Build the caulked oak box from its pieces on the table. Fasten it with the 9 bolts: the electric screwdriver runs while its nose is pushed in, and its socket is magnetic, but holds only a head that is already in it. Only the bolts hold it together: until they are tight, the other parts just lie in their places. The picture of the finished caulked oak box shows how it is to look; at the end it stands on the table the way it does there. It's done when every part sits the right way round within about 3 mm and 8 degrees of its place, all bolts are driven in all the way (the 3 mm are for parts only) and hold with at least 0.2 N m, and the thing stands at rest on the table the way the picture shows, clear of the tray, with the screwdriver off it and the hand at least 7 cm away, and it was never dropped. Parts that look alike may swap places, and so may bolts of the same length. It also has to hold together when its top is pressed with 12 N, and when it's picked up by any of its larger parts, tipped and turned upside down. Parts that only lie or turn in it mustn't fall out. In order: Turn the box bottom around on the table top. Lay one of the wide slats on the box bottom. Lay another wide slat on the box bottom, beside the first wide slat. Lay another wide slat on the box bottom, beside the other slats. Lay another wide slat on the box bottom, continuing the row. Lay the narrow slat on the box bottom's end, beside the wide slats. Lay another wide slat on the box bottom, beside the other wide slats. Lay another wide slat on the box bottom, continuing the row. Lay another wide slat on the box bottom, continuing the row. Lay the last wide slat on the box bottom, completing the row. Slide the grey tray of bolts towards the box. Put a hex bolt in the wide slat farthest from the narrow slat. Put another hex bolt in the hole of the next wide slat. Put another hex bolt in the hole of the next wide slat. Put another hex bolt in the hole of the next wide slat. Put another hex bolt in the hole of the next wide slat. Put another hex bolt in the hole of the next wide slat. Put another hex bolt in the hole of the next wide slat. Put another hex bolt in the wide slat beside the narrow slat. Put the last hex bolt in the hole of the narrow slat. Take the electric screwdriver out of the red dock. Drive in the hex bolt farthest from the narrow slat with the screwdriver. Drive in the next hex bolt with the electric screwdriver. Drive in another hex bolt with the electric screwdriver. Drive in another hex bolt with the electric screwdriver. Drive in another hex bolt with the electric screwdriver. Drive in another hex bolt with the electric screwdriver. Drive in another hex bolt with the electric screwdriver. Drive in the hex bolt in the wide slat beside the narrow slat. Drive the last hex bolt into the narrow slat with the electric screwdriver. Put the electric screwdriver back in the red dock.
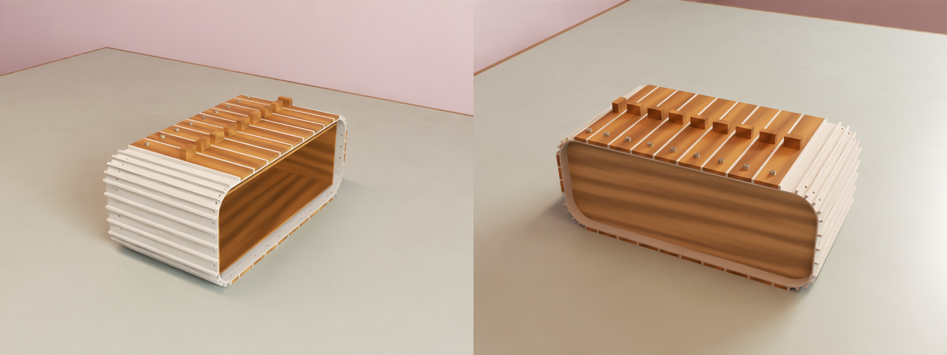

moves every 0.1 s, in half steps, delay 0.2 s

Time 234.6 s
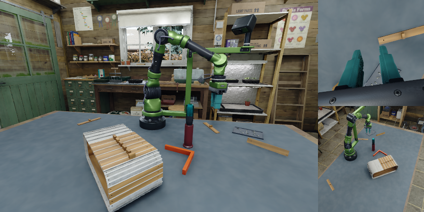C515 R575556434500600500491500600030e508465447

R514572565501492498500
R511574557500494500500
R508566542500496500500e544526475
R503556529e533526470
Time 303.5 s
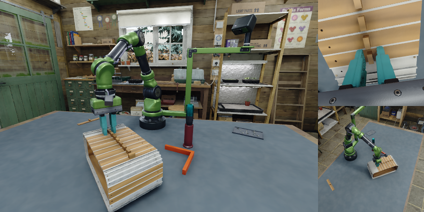C515 R453561372500600500419500442022e472468439

hold
hold
hold
hold
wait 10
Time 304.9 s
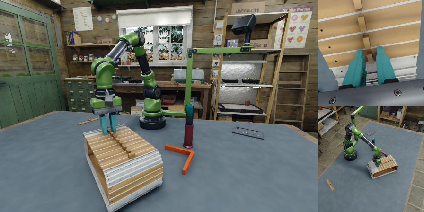C515 R453561372500600500419500442022e472468439

hold
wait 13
R500500500
R500496500
R499486502
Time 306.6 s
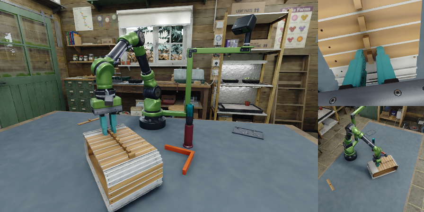C515 R453561372500600500419500442022e472468439

R497474505500498500500
R490466515500496500500
R478462529500496500500
R466466548500494500500
